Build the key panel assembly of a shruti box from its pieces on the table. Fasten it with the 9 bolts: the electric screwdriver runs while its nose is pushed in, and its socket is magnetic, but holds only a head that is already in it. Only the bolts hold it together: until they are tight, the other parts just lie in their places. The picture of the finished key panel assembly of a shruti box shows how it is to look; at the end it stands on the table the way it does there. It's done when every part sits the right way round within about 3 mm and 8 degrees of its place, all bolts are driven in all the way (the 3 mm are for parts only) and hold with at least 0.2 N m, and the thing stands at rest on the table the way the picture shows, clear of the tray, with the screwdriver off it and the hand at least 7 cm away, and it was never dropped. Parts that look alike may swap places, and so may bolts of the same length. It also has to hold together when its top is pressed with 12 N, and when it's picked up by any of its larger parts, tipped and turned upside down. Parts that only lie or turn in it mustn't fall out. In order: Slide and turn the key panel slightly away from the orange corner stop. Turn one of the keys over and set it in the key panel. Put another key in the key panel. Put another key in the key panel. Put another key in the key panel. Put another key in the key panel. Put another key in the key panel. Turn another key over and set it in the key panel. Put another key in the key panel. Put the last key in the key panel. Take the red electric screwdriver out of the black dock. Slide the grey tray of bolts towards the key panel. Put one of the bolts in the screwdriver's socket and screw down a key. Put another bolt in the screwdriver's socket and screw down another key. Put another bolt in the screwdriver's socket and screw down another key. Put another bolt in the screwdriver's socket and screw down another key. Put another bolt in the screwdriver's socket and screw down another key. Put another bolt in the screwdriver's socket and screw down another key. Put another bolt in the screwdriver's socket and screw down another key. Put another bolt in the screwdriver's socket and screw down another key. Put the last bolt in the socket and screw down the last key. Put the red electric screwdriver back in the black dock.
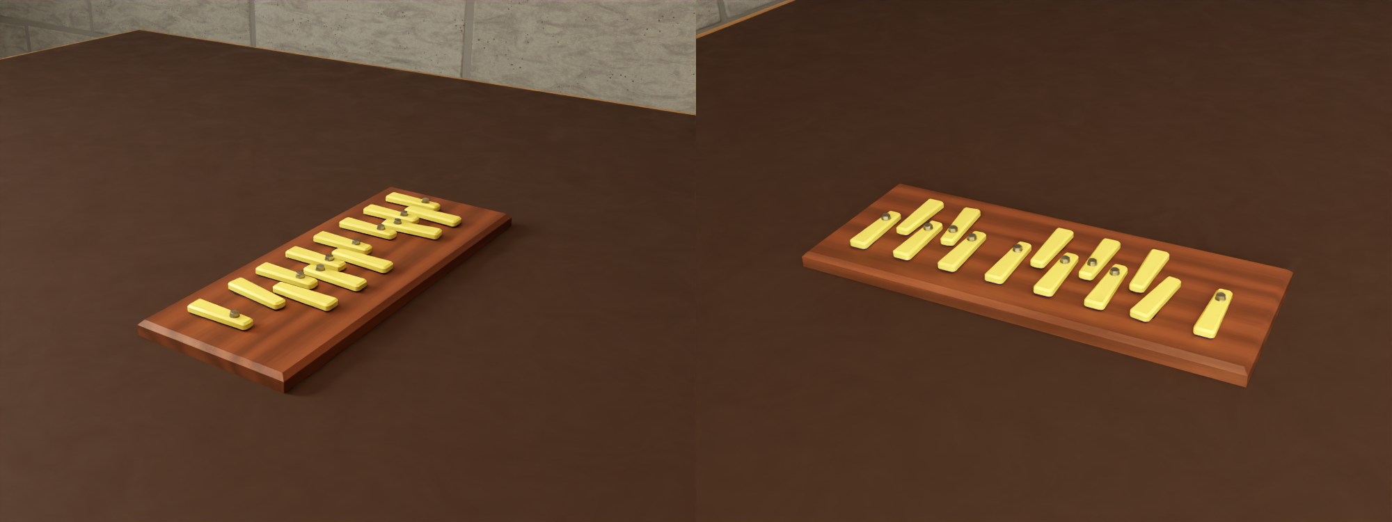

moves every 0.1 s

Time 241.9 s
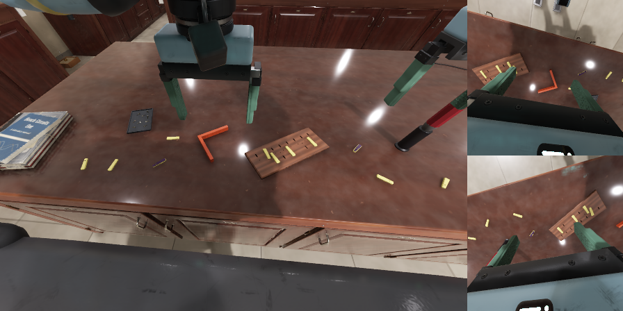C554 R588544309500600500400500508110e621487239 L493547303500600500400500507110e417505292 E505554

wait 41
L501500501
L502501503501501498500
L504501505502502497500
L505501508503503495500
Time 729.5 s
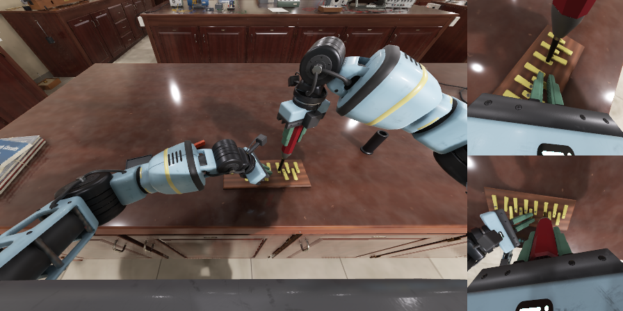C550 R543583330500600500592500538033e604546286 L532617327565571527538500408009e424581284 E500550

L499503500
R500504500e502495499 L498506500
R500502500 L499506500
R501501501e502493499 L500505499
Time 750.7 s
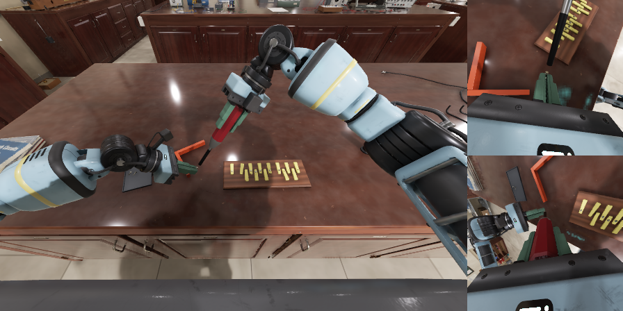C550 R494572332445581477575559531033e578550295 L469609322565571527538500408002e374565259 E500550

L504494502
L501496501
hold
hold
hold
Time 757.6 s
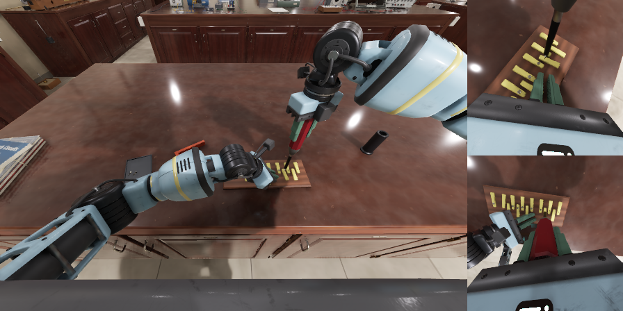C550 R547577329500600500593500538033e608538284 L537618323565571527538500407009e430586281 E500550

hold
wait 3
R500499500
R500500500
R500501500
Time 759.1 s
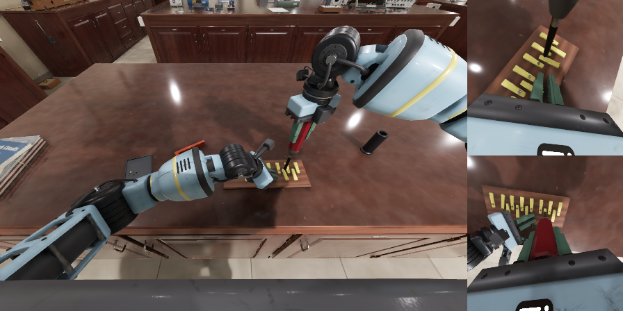C550 R547579330500600500592500538033e608538284 L537618323565571527538500407009e430586281 E500550

R500500499
R500501500
R500501500
R500501500
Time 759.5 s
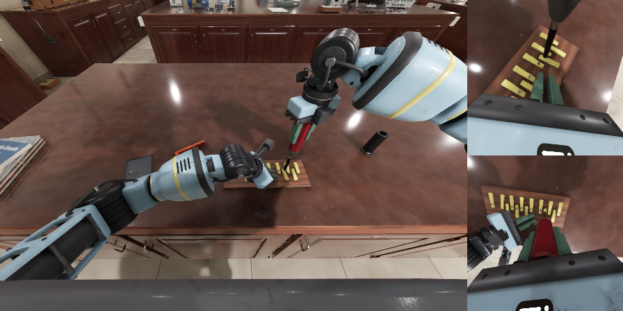C550 R547580329500600500592500538033e608539284 L537618323565571527538500407009e430586281 E500550

hold
R500500500
R500500500
R499501500
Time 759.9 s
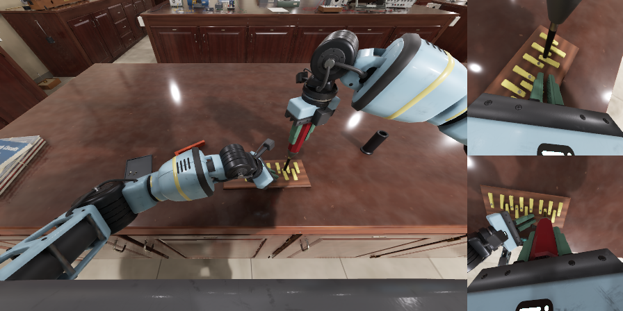C550 R547580330500600500593500538033e608539284 L537618323565571527538500407009e430586281 E500550

R499501500
R500502499
R500499500
hold
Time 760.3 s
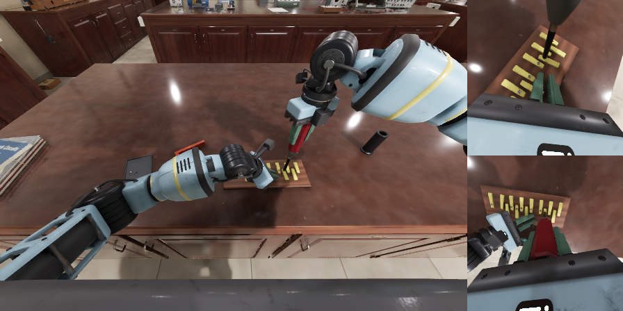C550 R547581330500600500593500538033e608539284 L537618324565571527538500407009e430586281 E500550

R500499500
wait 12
R500499500
R500501500
R500504500
R500506500
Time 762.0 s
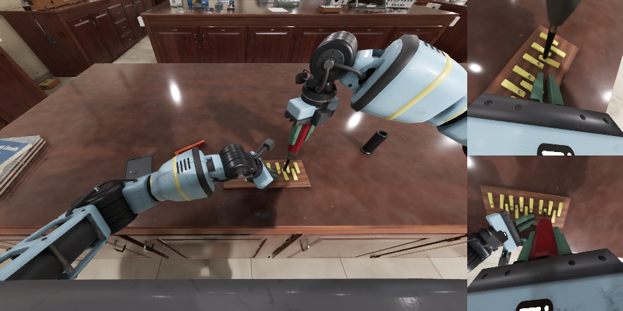C550 R547581330500600500593500538033e608540284 L537618324565571527538500407009e430586281 E500550

R500506500
hold
R500504500
hold
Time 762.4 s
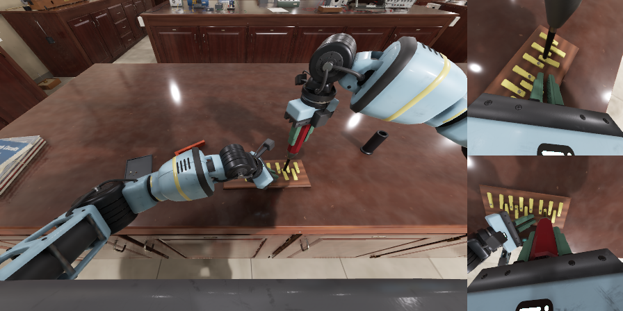C550 R547582330500600500593500538033e608540284 L537618324565571527538500407009e430587281 E500550

R500505500
hold
hold
hold
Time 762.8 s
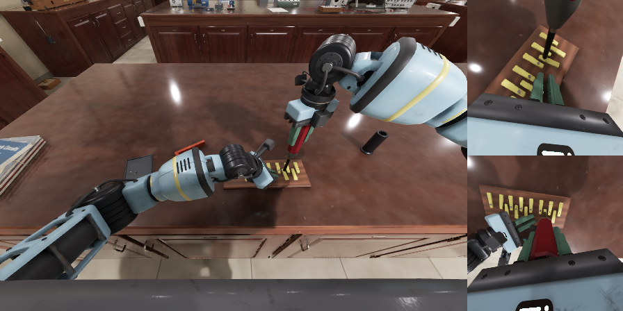C550 R547582330500600500592500538033e608540284 L537618324565571527538500407009e430587281 E500550

R500505500
hold
hold
hold
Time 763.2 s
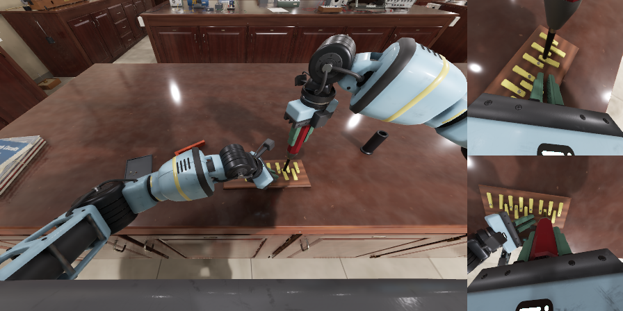C550 R547582330500600500592500538033e608540284 L537618324565571527538500407009e430587281 E500550

R500505500
hold
hold
hold
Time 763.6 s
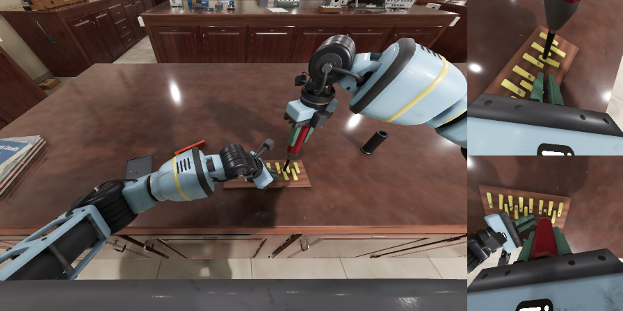C550 R547582330500600500592500538033e608540284 L537618324565571527538500407009e430586281 E500550

R500505500
hold
hold
hold
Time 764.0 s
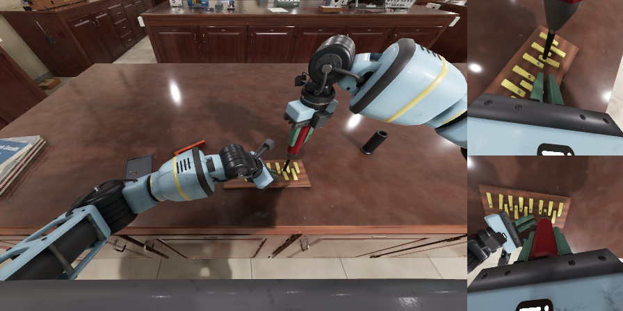C550 R547582330500600500592500538033e608540284 L537618324565571527538500407009e430586281 E500550

R500505500
hold
hold
hold
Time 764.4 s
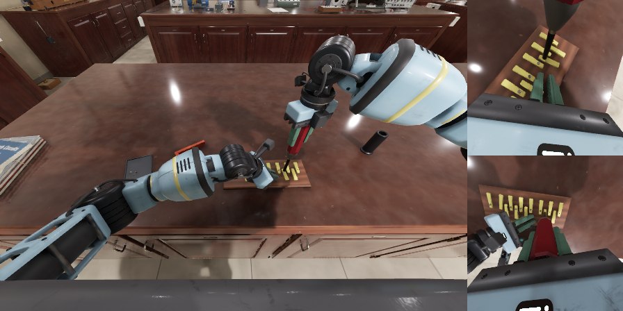C550 R547582330500600500592500538033e608540284 L537618324565571527538500407009e430587281 E500550

hold
hold
hold
hold
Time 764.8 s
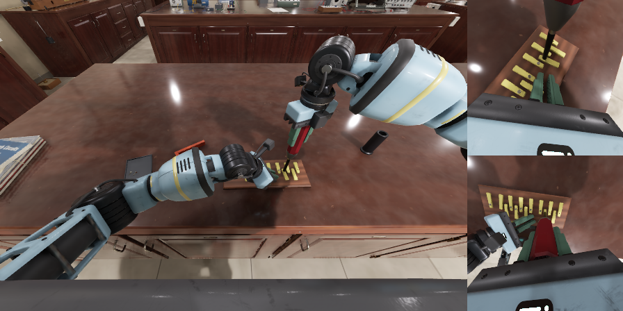C550 R547582330500600500592500538033e608540284 L537618324565571527538500407009e430586281 E500550

hold
R500505500
hold
hold
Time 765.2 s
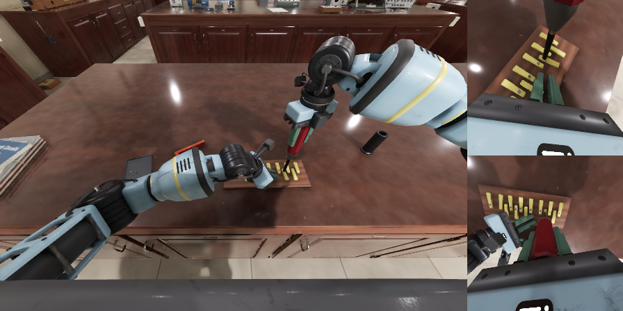C550 R547583330500600500592500538033e608540284 L537618324565571527538500407009e430587281 E500550

hold
R500505500
hold
hold
